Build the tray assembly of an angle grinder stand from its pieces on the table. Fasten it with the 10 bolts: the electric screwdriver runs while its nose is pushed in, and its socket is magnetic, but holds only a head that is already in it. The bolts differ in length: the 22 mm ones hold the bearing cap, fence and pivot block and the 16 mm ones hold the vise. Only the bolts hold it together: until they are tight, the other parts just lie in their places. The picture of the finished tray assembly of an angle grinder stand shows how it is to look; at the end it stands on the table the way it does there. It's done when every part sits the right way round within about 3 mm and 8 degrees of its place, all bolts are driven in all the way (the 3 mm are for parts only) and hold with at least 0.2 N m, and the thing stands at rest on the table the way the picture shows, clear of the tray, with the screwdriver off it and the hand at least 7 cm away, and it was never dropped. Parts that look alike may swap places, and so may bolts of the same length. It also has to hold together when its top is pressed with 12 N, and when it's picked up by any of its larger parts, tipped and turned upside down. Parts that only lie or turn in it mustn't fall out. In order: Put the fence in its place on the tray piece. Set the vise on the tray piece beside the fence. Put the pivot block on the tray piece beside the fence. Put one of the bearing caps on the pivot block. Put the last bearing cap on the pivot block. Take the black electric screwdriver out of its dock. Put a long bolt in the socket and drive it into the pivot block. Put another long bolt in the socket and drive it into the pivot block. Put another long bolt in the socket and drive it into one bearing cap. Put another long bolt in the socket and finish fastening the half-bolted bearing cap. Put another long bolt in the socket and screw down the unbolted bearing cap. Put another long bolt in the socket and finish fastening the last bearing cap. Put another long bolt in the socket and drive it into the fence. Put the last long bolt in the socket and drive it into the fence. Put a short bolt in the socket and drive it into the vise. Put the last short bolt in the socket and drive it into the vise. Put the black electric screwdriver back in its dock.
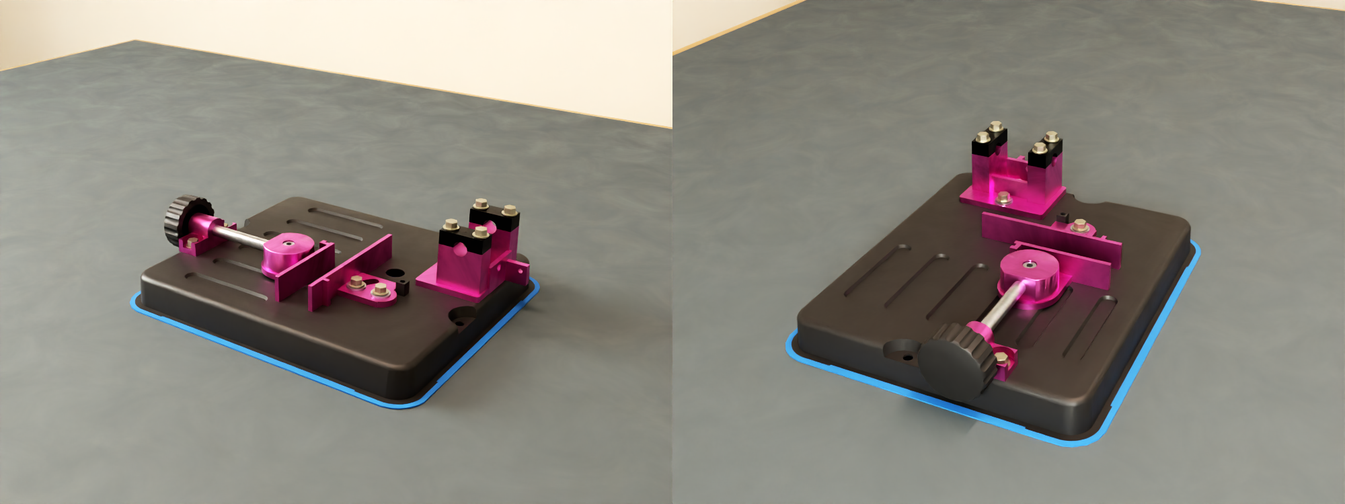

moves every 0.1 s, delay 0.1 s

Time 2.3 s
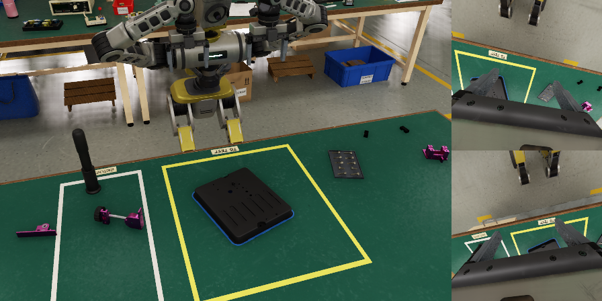C537 R470642555500600500596500527110e406621552 L534636554500600500596500527110e581614598

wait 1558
R500496500 L500497500
R500490500e500490500 L500490500e500490500
R500484500e499483500 L500483500e501482500
R500479500e499477499 L500478500e501477500
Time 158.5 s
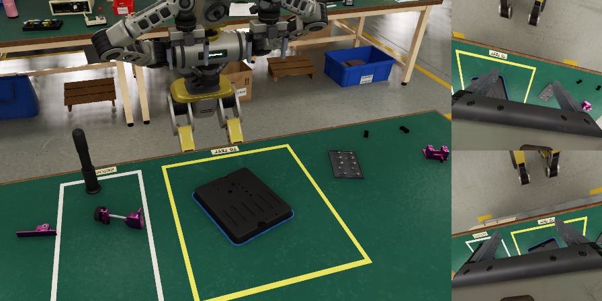C537 R470638555500600500596500527110e406617552 L534632554500600500596500527110e581610598

R500475500e500474500 L500475500e501474500
R500470500e500469500 L500470500e501469500
R500467500e500466499 L500467500e501466499
R500466500e499464497 L500466500e503464498
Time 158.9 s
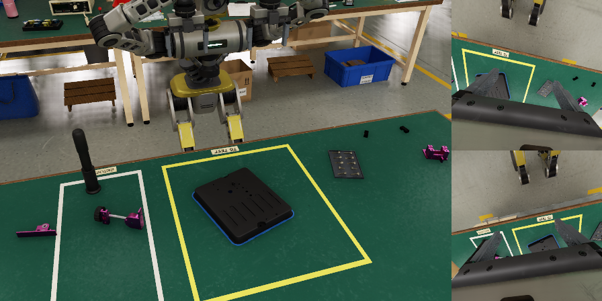C537 R469625555500600500596500527110e406605553 L535619554500600500596500527110e580598599

R500467500e499464495 L500467500e505463497
R500469500e498464493 L500469500e508463496
R500472500e498466491 L499472500e509465494
R500476500e497470490 L499476500e511469493
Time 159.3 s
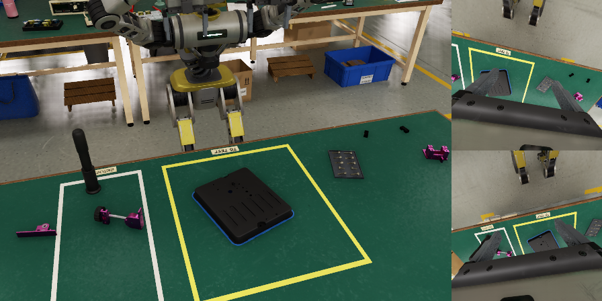C537 R470612555500600500596500527110e406592555 L534606554500600500596501527110e579586600

R500481500e497475488 L500481500e512474492
R500488500e497482488 L500488499e512481492
R500495500e497489490 L500495499e510488493
hold
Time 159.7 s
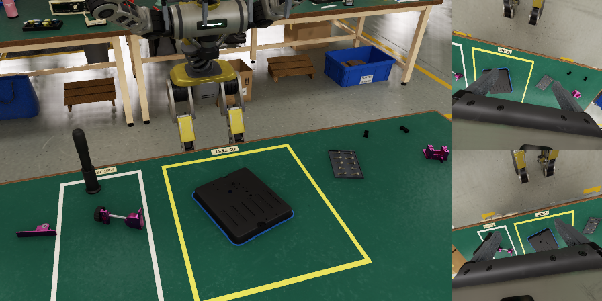C537 R470606555500600500596500527110e406585553 L534600554500600500596500527110e580579598

hold
hold
hold
hold
hold
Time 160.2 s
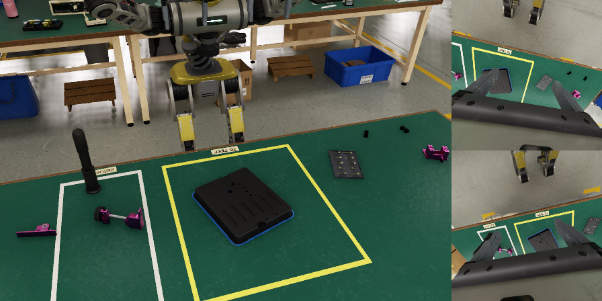C537 R470606555500600500596500527110e406585552 L534600554500600500596500527110e581579598

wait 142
B503500502
R501500500 L502500501 B513500506
R504500498500499500500 L505500502500499500500 B528500513
R508501496500498500500 L507501502500497500500 B542501519
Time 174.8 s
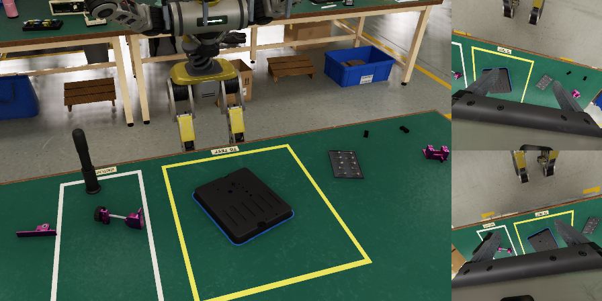C537 R471606552500600500596500528110e409585545 L537600552500600499596500528110e584579595

R509501496501497500500 L508501502501497500500e505498508 B552501525
R508500499501497500500 L507501504501498500500 B558501528
R505500500500498500500 L505500504500498500500 B560502529
R503501499 L503500502 B558502528
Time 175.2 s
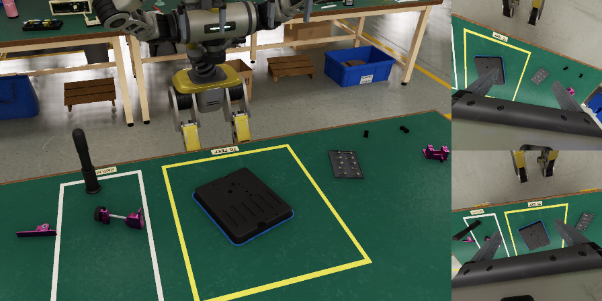C537 R488606529500600500592499539110e427585516 L553600536500600500592500539110e596578583

B553501525
R498500501 L499500500 B545501521
R495499501500501500500 L496499498500501500500 B533501516
R494499502500502500500 L495499497500502500500 B519500510
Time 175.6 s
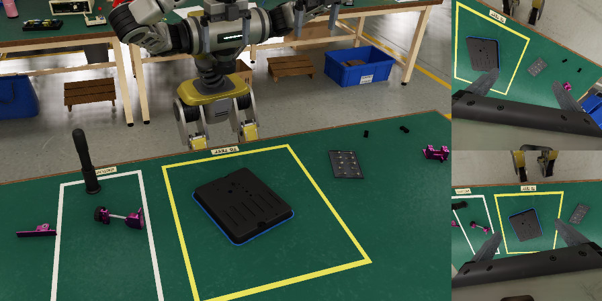C537 R503606509500600500589500545110e441585494 L567600521500600500589500546110e606578572

R492499502499502500500 L493499496500503500500
R491499502499502500500 L492499495500503500500
R493500501500502500500 L494500496499502500500
R497500500 L498501497
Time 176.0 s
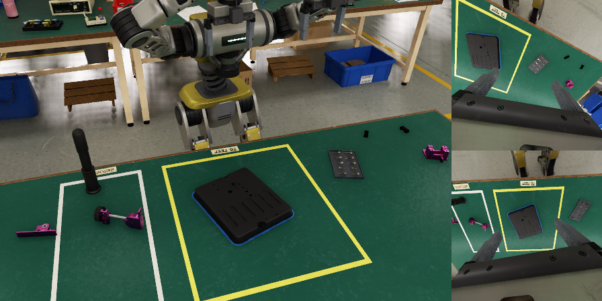C537 R502606507500600500590500544110e440585493 L566600517500600500590500544110e604578569

R500500499500501500500
hold
R500500500
hold
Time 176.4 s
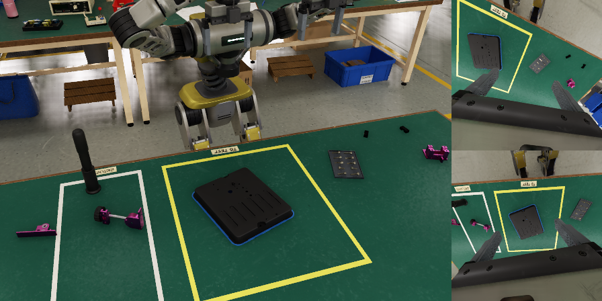C537 R502606506500600500591500542110e440585493 L566600516500600499590501543110e604578569

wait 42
R499501499 L501501501
R493505496500503501500e491500502 L504506505e505499508
R485510493500506502500e481499505 L507512510e509498517
R476515488499510502500e469499510 L512519516e514499525
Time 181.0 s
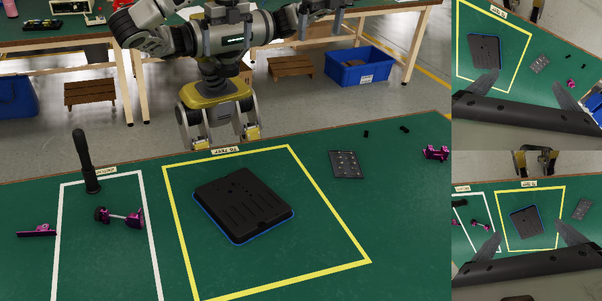C537 R500608505499600500592501540110e436585494 L567602518500600499590500543110e606578572

R469520482499513503500e462499514 L516524521e517501532
R464524479499515504500e460501517 L519529526e519506536
R462526478499516504500e461504518 L520533530
R461527478499516504500e465509516 L520534530
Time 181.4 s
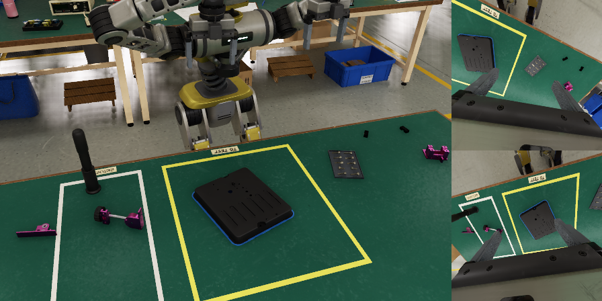C537 R486617498494600499598506521110e419586501 L575613527500600499590501543110e615581587

R461526478498517505460 L521533529501500500500
R461526477497517505460 L520531527
R462527477497516505460 L518528526
R462528478497516504460 L514522521
